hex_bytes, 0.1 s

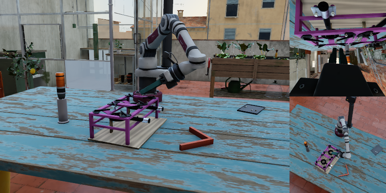R -1 219 968, -81 54 25, -39 -15 -91, 6. Camera 364, 0 24 97, 100 -1 0

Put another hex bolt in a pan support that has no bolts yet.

7BC8A18BB7EC77E751FFF
